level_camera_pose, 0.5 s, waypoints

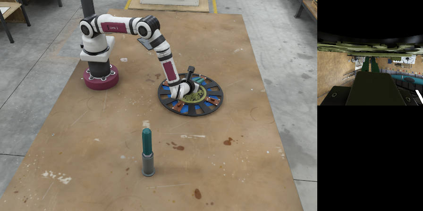R 206 770 988, 52 35 78, -82 -5 57, 6. Camera 1563, 0 69 72, 100 0 0
R551692497552535578418495557006

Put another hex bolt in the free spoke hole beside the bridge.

R551694497552535578418495557000
